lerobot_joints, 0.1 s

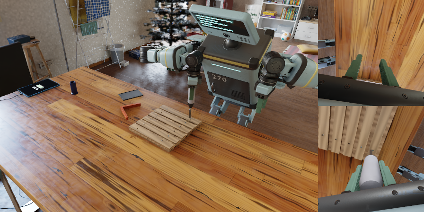R joints 127 29 -80 121 -80 98 155, 391 -82 183, -1 0 -100, -88 -48 0, 37. L joints 142 58 -84 115 -70 106 -32, 432 279 267, -1 0 -100, 100 -4 -1, 41. Torso joints 338. Base. Camera 1400 457 818, -68 -51 -53, -60 80 1
{"right_j1.pos": 126.8, "right_j2.pos": 29.0, "right_j3.pos": -79.9, "right_j4.pos": 121.0, "right_j5.pos": -79.6, "right_j6.pos": 97.9, "right_j7.pos": 154.6, "right_grip.pos": 34, "left_j1.pos": 141.6, "left_j2.pos": 58.4, "left_j3.pos": -83.7, "left_j4.pos": 115.2, "left_j5.pos": -69.9, "left_j6.pos": 105.9, "left_j7.pos": -31.9, "left_grip.pos": 38, "t1.pos": 337.9, "forward.pos": 0.0, "left.pos": 0.0, "turn_left.pos": 0.0}

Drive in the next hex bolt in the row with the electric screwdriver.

{"right_j1.pos": 126.9, "right_j2.pos": 28.6, "right_j3.pos": -79.8, "right_j4.pos": 115.5, "right_j5.pos": -80.2, "right_j6.pos": 98.9, "right_j7.pos": 149.5, "right_grip.pos": 25, "left_j1.pos": 141.6, "left_j2.pos": 58.5, "left_j3.pos": -83.8, "left_j4.pos": 115.3, "left_j5.pos": -70.0, "left_j6.pos": 105.9, "left_j7.pos": -31.9, "left_grip.pos": 38, "t1.pos": 338.0, "forward.pos": 0.0, "left.pos": -0.1, "turn_left.pos": 0.0}
